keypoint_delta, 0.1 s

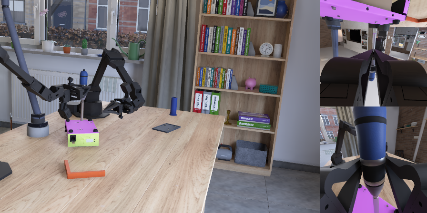R -306 286 1559, 58 -6 81, 81 0 -58, 34. L -225 397 1628, -74 9 -66, 67 1 -75, 2. Camera 1298, 2 22 98, 100 -7 0

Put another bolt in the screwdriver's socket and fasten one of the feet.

R503477504504497497497498502 L500500500497500503503500496
